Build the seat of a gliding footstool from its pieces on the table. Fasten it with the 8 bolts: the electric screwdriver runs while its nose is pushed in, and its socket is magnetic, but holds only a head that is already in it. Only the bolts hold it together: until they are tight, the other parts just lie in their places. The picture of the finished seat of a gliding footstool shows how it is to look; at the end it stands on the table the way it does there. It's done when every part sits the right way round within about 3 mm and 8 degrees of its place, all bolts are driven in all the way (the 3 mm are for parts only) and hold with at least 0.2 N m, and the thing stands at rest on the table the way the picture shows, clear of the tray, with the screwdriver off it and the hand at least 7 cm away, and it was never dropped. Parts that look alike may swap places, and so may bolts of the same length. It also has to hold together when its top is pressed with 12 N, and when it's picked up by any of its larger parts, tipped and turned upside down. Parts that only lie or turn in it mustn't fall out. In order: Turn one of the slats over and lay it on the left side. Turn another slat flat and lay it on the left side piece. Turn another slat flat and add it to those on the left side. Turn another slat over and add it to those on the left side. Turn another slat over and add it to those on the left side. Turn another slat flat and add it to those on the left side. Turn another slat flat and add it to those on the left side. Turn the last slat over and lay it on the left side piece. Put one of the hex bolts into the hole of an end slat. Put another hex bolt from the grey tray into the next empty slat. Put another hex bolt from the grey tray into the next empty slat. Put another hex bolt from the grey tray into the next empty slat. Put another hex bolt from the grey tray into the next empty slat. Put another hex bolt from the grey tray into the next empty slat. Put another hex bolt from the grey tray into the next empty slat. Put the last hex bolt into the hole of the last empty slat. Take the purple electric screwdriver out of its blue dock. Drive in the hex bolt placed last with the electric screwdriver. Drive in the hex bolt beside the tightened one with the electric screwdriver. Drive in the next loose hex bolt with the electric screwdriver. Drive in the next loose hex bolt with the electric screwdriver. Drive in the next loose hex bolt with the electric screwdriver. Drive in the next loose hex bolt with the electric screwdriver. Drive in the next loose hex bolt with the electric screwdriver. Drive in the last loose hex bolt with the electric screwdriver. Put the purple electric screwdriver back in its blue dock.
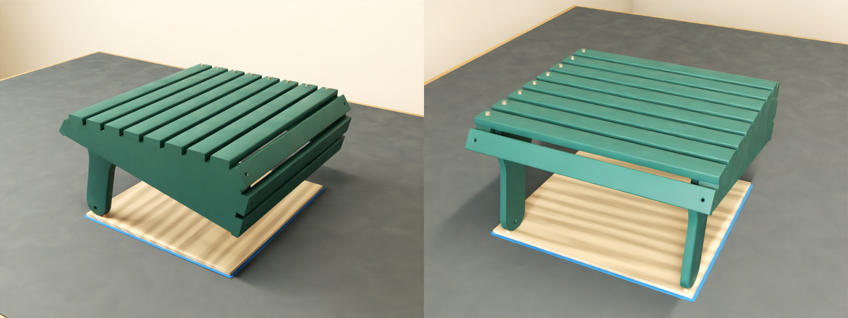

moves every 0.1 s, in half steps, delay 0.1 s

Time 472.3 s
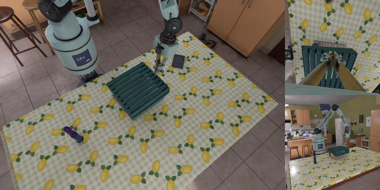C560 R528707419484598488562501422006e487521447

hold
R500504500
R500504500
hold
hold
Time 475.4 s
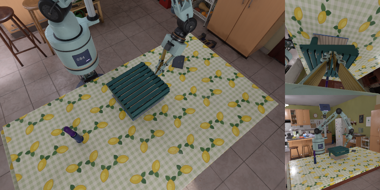C560 R530710421459585468562500421006e505537459

hold
hold
hold
hold
hold
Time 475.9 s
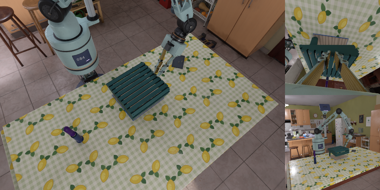C560 R530711421459585468562500421020e505537459

hold
hold
hold
hold
hold
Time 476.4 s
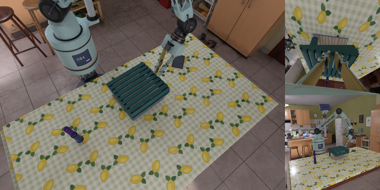C560 R530711421459585468562500421020e505537459

hold
hold
hold
hold
hold
